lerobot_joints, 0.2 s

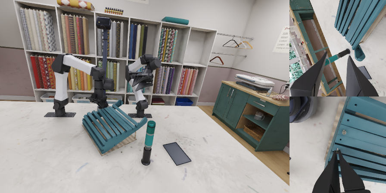R joints 72 9 96 76 96 102, 133 11 114, 9 -4 -100, 50 87 1, 6. L joints -28 -46 106 87 48 30, 193 223 288, 68 -40 -62, -38 53 -76, 44. Camera 990 135 556, -91 18 -37, 15 98 11
{"right_j1.pos": 72.0, "right_j2.pos": 8.5, "right_j3.pos": 96.3, "right_j4.pos": 75.7, "right_j5.pos": 95.6, "right_j6.pos": 101.9, "right_grip.pos": 8, "left_j1.pos": -27.5, "left_j2.pos": -46.1, "left_j3.pos": 105.5, "left_j4.pos": 86.7, "left_j5.pos": 48.4, "left_j6.pos": 30.0, "left_grip.pos": 59}

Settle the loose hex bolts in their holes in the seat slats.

{"right_j1.pos": 71.9, "right_j2.pos": 8.5, "right_j3.pos": 96.3, "right_j4.pos": 75.7, "right_j5.pos": 95.6, "right_j6.pos": 100.4, "right_grip.pos": 0, "left_j1.pos": -27.5, "left_j2.pos": -46.1, "left_j3.pos": 105.5, "left_j4.pos": 86.7, "left_j5.pos": 48.4, "left_j6.pos": 30.0, "left_grip.pos": 59}
